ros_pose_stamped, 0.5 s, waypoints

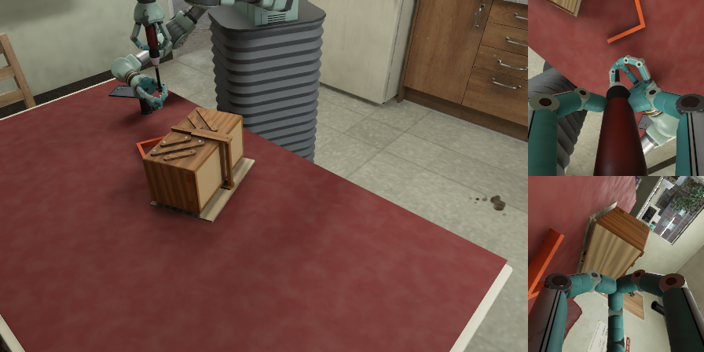R 466 168 128, -40 90 -20, -8 18 98, 0, tips 0 -7 131, 7 4 132, -7 4 132. L 458 154 313, 1 1 -100, 98 21 1, 26, tips 0 23 132, 18 -9 132, -18 -8 132. Base. Camera 634 1547 835, -29 -74 -61, -93 37 -1
right_pose: {position: {x: 0.4663, y: 0.1675, z: 0.1282}, orientation: {x: 0.159, y: -0.757, z: -0.620, w: 0.131}}
right_gripper: {position: 0.0000}
right_thumb: {thumb_x: 0.0000, thumb_y: -0.0074, thumb_z: 0.1313}
right_index: {index_x: 0.0067, index_y: 0.0039, index_z: 0.1322}
right_middle: {middle_x: -0.0072, middle_y: 0.0036, middle_z: 0.1321}
left_pose: {position: {x: 0.4585, y: 0.1537, z: 0.3126}, orientation: {x: 0.627, y: 0.779, z: 0.007, w: 0.001}}
left_gripper: {position: 0.0260}
left_thumb: {thumb_x: 0.0000, thumb_y: 0.0232, thumb_z: 0.1320}
left_index: {index_x: 0.0181, index_y: -0.0092, index_z: 0.1318}
left_middle: {middle_x: -0.0176, middle_y: -0.0084, middle_z: 0.1318}
base: {forward: 0.0000, left: 0.0000, turn_left: 0.000}

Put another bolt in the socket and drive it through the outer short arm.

right_pose: {position: {x: 0.4662, y: 0.1675, z: 0.1283}, orientation: {x: 0.158, y: -0.758, z: -0.620, w: 0.131}}
right_thumb: {thumb_x: 0.0000, thumb_y: -0.0059, thumb_z: 0.1307}
right_index: {index_x: 0.0029, index_y: 0.0019, index_z: 0.1296}
right_middle: {middle_x: -0.0033, middle_y: 0.0017, middle_z: 0.1296}
left_pose: {position: {x: 0.4627, y: 0.1649, z: 0.2989}, orientation: {x: 0.420, y: 0.907, z: 0.006, w: -0.001}}
left_gripper: {position: 0.0110}
left_thumb: {thumb_x: 0.0000, thumb_y: 0.0082, thumb_z: 0.1229}
left_index: {index_x: -0.0007, index_y: 0.0027, index_z: 0.1166}
left_middle: {middle_x: 0.0003, middle_y: 0.0026, middle_z: 0.1178}
base: {forward: 0.0001, left: 0.0000, turn_left: 0.000}
